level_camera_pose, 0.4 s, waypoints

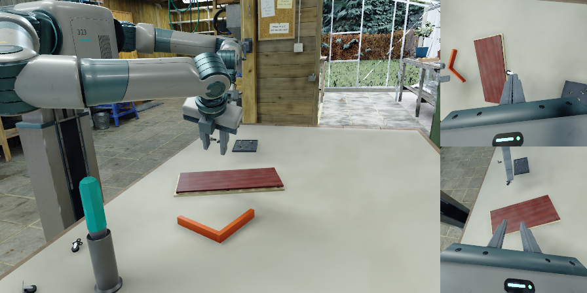R -26 249 782, -1 76 65, 92 26 -29, 37. L -3 286 1014, -9 94 -34, -9 33 94, 0. Base. Camera 1156, -2 30 95, 100 5 0
R494562446499576565592526471037 L499571504491594466491533594000 B500500500

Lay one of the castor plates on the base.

R503564460496560580558567453034 L508567485502583444496556583000
